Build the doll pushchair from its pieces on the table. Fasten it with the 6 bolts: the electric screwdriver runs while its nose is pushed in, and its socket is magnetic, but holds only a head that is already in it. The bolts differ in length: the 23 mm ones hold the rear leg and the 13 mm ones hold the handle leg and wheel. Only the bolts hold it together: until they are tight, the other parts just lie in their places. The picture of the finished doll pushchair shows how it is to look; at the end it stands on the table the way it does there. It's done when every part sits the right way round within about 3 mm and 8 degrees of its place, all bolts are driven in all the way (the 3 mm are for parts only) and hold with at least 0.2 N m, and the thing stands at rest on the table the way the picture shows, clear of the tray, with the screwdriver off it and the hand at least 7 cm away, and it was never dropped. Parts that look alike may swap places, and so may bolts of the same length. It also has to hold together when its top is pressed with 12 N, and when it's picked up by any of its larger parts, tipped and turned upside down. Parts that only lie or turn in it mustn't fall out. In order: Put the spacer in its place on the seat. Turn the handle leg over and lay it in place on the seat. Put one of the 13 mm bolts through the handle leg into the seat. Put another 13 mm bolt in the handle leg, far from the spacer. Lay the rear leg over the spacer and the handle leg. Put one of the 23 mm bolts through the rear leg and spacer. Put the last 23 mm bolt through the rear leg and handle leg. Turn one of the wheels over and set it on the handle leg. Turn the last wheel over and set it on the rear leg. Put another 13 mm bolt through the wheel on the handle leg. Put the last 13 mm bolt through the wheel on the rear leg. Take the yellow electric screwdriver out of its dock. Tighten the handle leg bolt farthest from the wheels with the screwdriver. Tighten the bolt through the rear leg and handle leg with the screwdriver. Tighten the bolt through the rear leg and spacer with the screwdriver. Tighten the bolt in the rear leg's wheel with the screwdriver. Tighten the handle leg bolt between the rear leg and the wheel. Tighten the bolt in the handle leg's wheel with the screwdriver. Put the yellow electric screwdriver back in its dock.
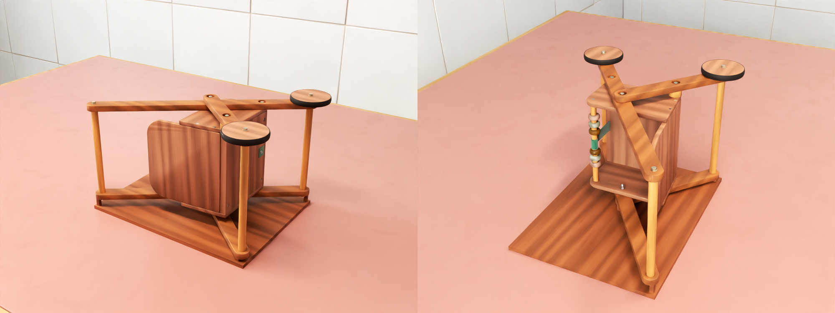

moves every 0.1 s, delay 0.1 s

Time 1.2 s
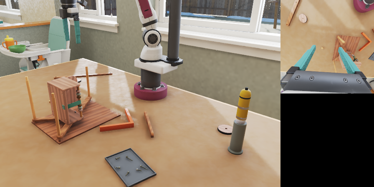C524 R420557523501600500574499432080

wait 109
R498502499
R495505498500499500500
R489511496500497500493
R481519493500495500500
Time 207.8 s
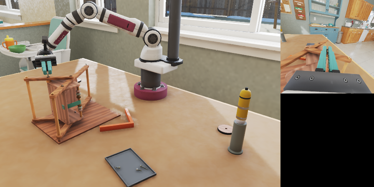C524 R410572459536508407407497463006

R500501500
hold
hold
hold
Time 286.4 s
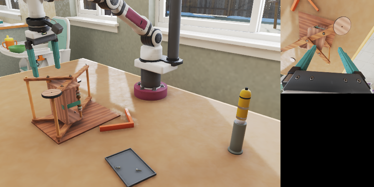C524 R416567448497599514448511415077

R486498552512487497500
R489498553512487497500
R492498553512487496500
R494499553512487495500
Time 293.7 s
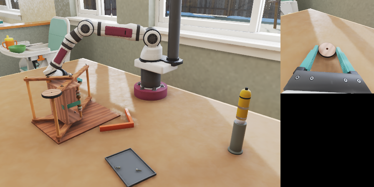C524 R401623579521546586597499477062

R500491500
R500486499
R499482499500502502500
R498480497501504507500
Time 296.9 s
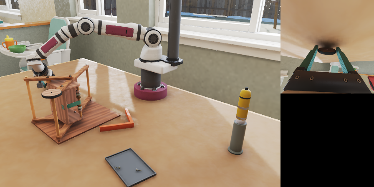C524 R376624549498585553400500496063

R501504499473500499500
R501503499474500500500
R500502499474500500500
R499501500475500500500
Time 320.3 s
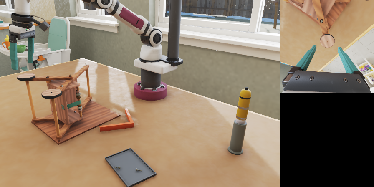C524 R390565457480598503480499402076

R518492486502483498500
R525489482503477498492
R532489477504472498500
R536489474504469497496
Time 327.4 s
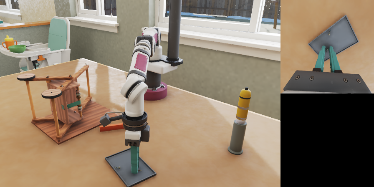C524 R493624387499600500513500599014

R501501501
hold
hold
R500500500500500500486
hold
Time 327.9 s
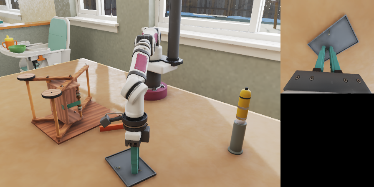C524 R493625388500600500513501599014

hold
hold
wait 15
R500499500
R500496500
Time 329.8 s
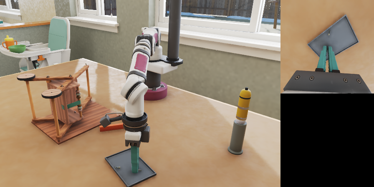C524 R493625388500600500513500599006

R498491500500500501500
R495486502501500503500
R488483505503500505500
R477480510505500509500
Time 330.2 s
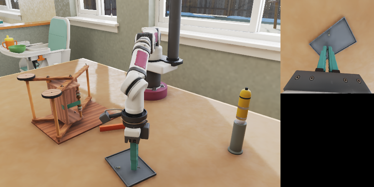C524 R491619388496600501513500599006

R466478514506500514500
R457478517508500518500
R452477519509501520500
R451475521509501521500
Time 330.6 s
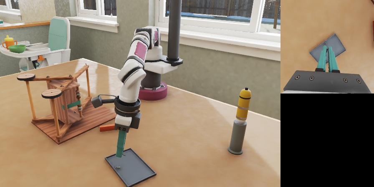C524 R476611394477597509513494599006

R452472520508501522500
R453469519508501522500
R455466517508502522500
R458465515507502522500
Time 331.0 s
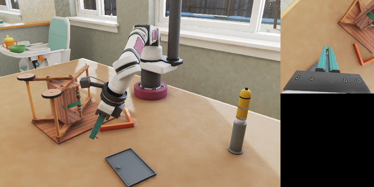C524 R456598401449584519518489598006

R460463514506502523500
R461461514506502524500
R462459514506502526500
R461459513506502528500
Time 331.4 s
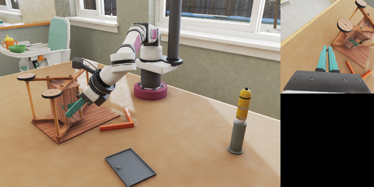C524 R439582407426562527525488596006

R464463511505502529500
R471471508504502528500
R479480505503501523500
R487490504502500517500
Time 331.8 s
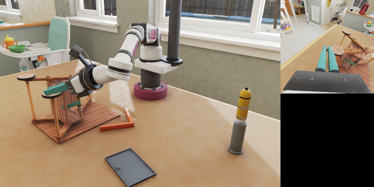C524 R426568411409528532531493595006

R493497503502500510500
R497500501501500504500
R499500500500500501500
hold
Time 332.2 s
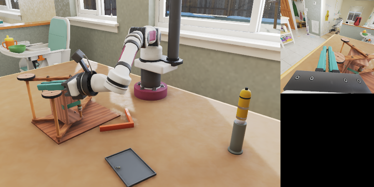C524 R423566411407516532532496595006

hold
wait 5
R500501501
R500501503
R501501506
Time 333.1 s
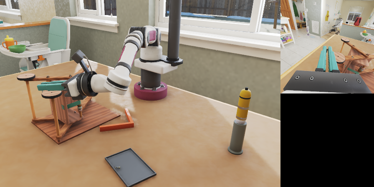C524 R423566412407516532531496595006

R502502510
R502504514
R502505516
R501505516
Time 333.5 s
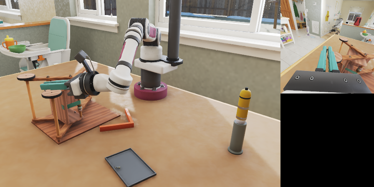C524 R424568418406516531531496595006

R501505515
R502504514
R502503513
R501503510
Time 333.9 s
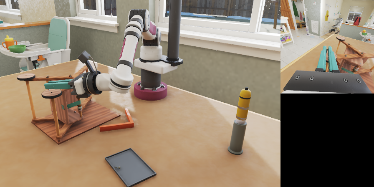C524 R424570423406516531531496595006

R500503505
R500503502
hold
R500502500
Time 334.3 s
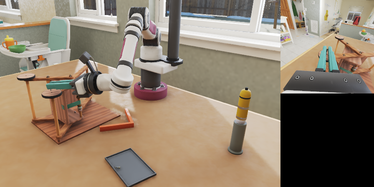C524 R424571425407516532532496595006

R500503499
R500503500
R501502500
R500502500
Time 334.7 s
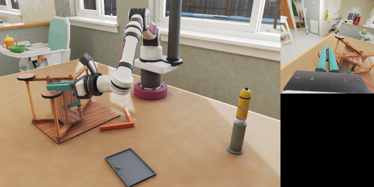C524 R424572424407516532532496595006

R500502500
R500502500
R500502500
R500503500
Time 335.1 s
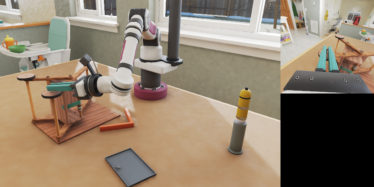C524 R424572424407516532532496595006

hold
hold
hold
hold
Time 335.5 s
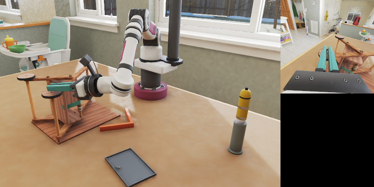C524 R424572424406515532532496595006

hold
R500502500
hold
R500500500
R501499500
R501498500
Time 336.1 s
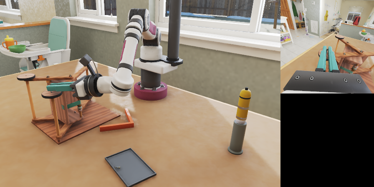C524 R424572424407516532532496595006

R500498500
hold
hold
hold
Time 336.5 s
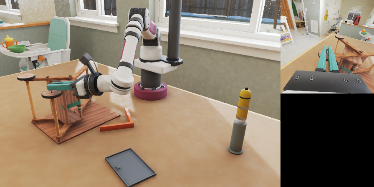C524 R424572424407516532532496595006

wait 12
R500501500
hold
R500501500
R500501500
R500502500
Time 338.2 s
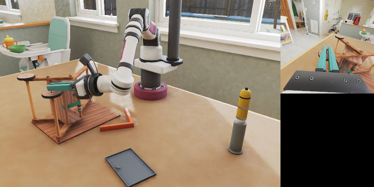C524 R424572424407516532532496595006

hold
hold
R501501499
hold
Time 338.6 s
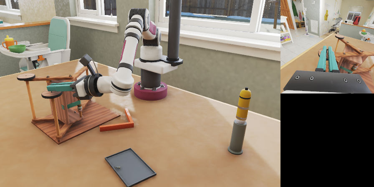C524 R425572424407516532532496595006

hold
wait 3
R500500500
R500501500
R501502500
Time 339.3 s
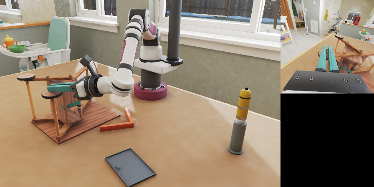C524 R425573424407516532532496595006

R501502500500500500514
R500502500500500500508
R501502499500500500511
hold
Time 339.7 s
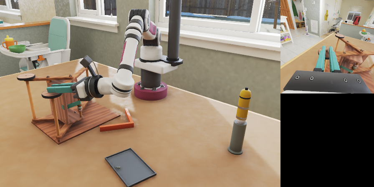C524 R425574424407516532532496595014

R500499500
R499498501
R500496500
R501491499
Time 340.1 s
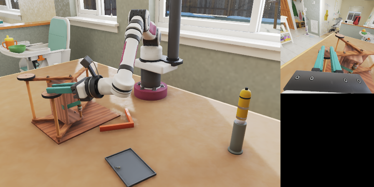C524 R425573424407516532532496595017

R503488499
R505488499
R506489499
R505491499
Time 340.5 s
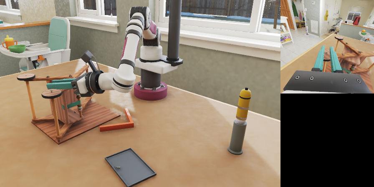C524 R426569424407516532531496595017

R503495499
R502497499
hold
R500500500
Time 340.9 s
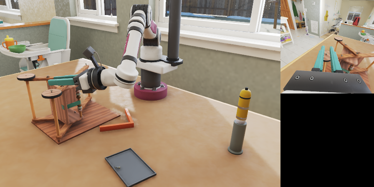C524 R428566424407516532532496595017

hold
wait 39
R500499500499501500500
R501495500496501500500
R502492500492503499500
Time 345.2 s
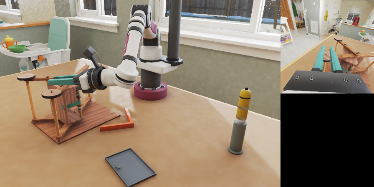C524 R428566424407517532532498595017

R503489500485506499500
R505490501478509499503
R509495500471512498500
R512502498466515498500
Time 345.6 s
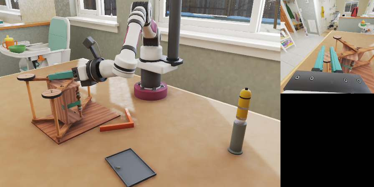C524 R430562424411527536542520589017

R515511495465518498495
R517519494465520497500
R519523493466521497500
R520525492467522498505
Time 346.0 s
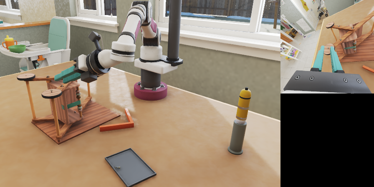C524 R436568422422550538563556554015

R522528489468523498500
R522530487469525497500
R523531485471526496500
R523532485472527496500
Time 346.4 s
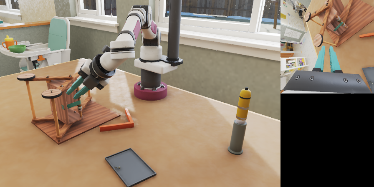C524 R446580418438570536574567499015

R523532485473528496503
R523532484475528495500
R524531482476529494500
R525530480477530494494
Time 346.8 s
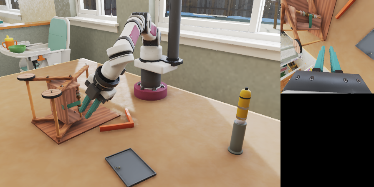C524 R456594411456585528566552446018

R526529479478531493500
R527528478480532492500
R528524477481532491500
R528521476482533491500
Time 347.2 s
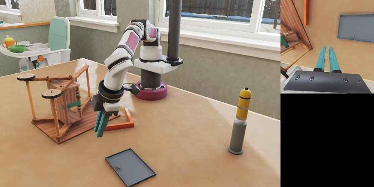C524 R468606402475595517535525410012

R528520475484533490500
R526519476486531489500
R521517479489525490500
R515515483492519492503
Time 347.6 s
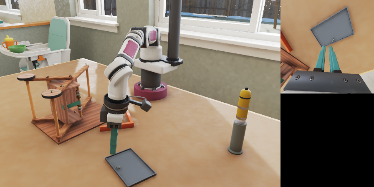C524 R481615391495600502488501401012

R509514489495511495500
R504514495497505497500
R501511498499502499500
R500507500499500500496
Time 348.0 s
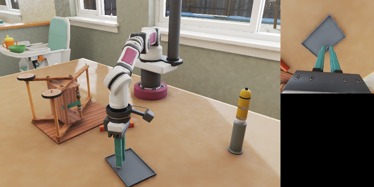C524 R484620389500600498477498403015

hold
R500500500500500500500
hold
hold
